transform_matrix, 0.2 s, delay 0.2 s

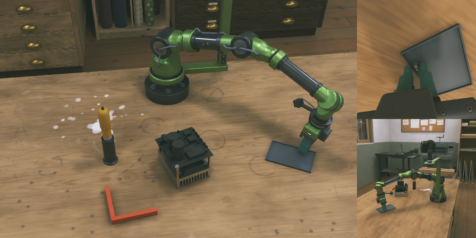R 382 411 24, -13 -12 -98, 67 -74 0, 16. Camera 1372 -139 1070, -74 10 -66, 13 99 0
matrix: 0.726 0.674 -0.135 0.382 0.663 -0.738 -0.121 0.411 -0.181 -0.001 -0.983 0.024; gripper: 0.016

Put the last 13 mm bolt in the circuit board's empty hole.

matrix: 0.864 0.478 -0.159 0.385 0.469 -0.878 -0.093 0.409 -0.184 0.006 -0.983 0.023
